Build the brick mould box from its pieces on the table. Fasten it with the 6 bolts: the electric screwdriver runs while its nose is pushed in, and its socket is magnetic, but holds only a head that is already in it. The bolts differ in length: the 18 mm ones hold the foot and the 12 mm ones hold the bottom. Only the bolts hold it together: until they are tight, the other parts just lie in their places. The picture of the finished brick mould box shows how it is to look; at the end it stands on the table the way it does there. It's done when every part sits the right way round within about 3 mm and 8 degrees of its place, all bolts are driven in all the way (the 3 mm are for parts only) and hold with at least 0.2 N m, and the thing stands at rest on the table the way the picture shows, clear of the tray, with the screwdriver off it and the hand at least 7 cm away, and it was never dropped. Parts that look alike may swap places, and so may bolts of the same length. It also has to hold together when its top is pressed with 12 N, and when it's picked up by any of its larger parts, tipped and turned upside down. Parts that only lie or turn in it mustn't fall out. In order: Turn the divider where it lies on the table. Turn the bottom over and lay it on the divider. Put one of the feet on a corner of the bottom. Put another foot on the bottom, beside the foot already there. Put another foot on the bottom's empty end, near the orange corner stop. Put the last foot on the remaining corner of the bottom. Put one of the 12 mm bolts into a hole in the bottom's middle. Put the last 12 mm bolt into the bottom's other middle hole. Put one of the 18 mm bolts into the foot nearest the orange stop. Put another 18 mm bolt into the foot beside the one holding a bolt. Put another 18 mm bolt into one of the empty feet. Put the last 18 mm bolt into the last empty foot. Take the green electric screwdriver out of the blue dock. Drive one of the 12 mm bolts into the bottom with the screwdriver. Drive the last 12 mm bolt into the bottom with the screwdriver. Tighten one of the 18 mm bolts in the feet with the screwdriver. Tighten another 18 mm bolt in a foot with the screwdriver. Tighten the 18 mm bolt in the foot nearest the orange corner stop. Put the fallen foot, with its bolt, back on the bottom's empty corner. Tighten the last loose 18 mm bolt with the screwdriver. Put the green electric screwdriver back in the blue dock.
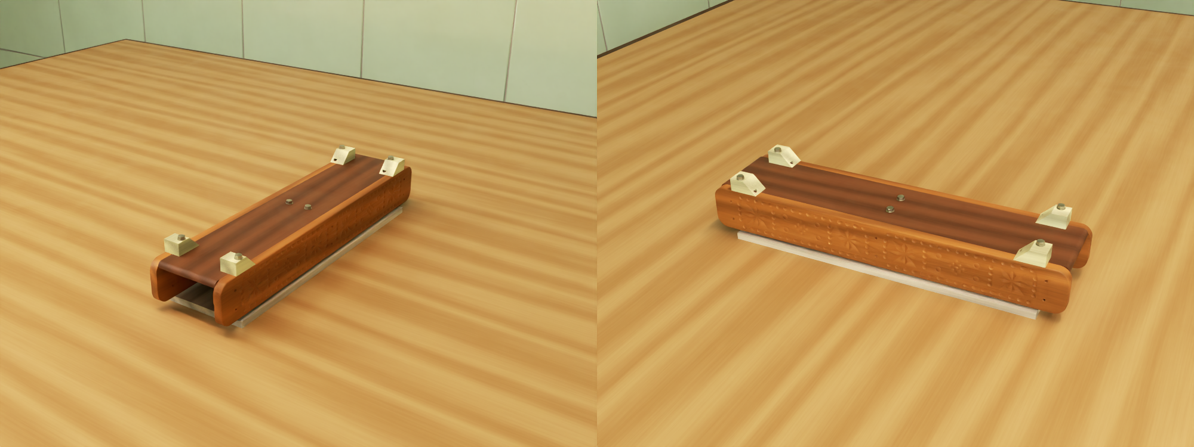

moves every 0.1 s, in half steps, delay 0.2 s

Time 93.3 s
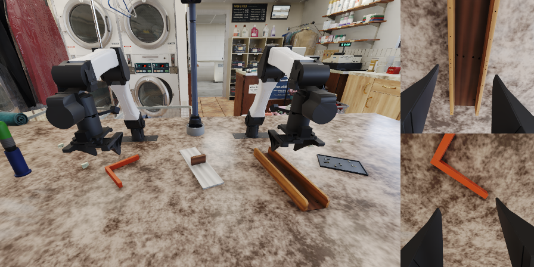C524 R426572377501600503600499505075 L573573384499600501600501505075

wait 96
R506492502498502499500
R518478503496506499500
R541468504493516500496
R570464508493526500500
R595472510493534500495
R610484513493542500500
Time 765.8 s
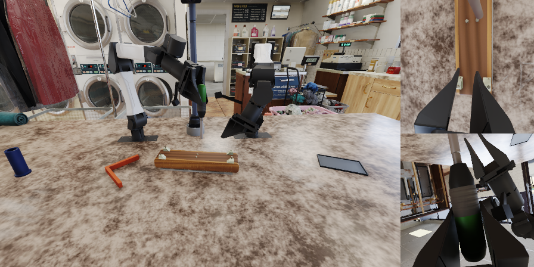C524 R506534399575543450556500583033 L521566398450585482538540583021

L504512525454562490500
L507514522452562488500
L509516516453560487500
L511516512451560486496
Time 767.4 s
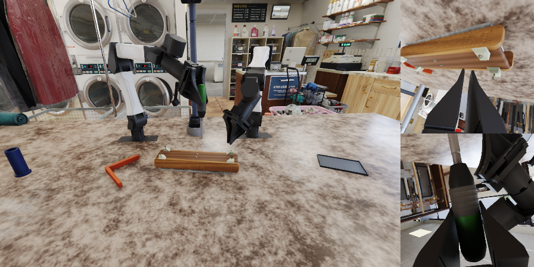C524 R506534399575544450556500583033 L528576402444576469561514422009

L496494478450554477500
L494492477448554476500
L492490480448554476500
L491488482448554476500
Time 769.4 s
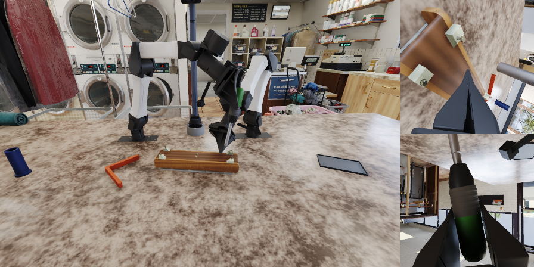C524 R535537388569552450549517586033 L520580393447559439452420464000

R520488475
R517480480494504484500
R512460486493502483500
R508446489492502480500
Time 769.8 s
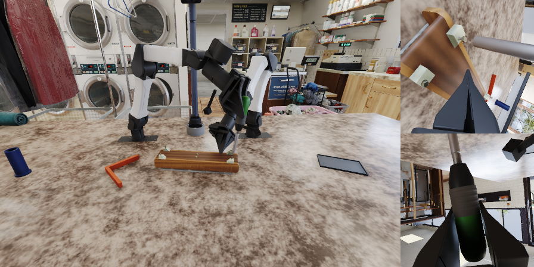C524 R538542385570551449554510584033 L520580393447559439452420464000

R507448490491502482500
hold
R509440491
hold
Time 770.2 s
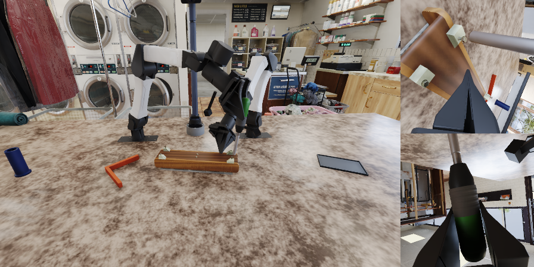C524 R538543384570551449555509583033 L520580393447559439452420464000

hold
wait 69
R510440492 L500508503
R516458499491498484500 L500514503501500498500
R517474500494498488500 L500520503
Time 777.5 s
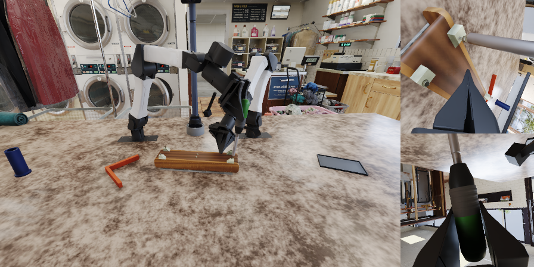C524 R538543385569551449555509583033 L520580393447559439452420464000

R513472492494500488500 L500522503500500497500
R509468487494502488500 L501524506501500496500
R511470488 L510542517509500491500
R511472488492502490500 L521562529518502485500
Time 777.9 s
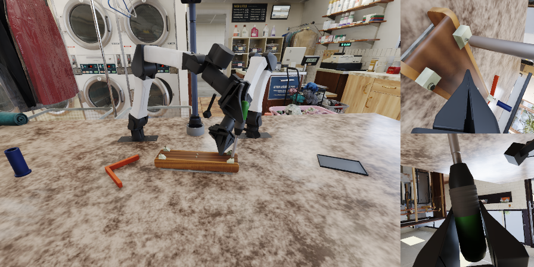C524 R538545385569552450554509583033 L520583394447559439452420464000

L532584545529500479500
R510472485 L545608561538500473500
R510474485 L556624571545500468500
R511474488494502491500 L562634580548500466500
R509478487 L562636582550500464500
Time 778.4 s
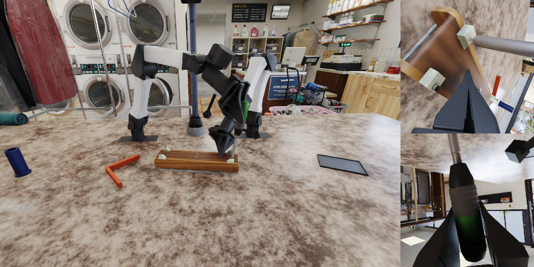C524 R538545385569552449555509583033 L520584394448560440451421464000

R506478487496502492500
R504474491
R500470493
R497468493
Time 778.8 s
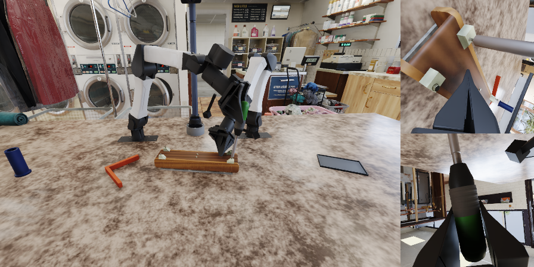C524 R538545385569552449555509583033 L520585394448561440450421464000

R496468495
R495468494
R493468493
hold
R493468495496502492500
